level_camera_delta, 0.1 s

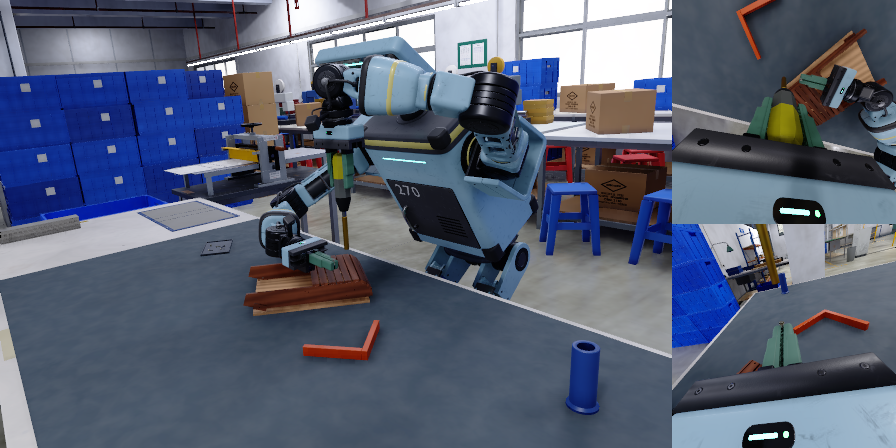R -42 400 1097, 67 9 -73, -74 0 -68, 2. L -3 197 1052, 0 100 0, -67 0 74, 33. Base. Camera 513, -2 27 96, 100 8 0

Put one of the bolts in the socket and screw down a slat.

R524500473497501498502 L500499500500500500467
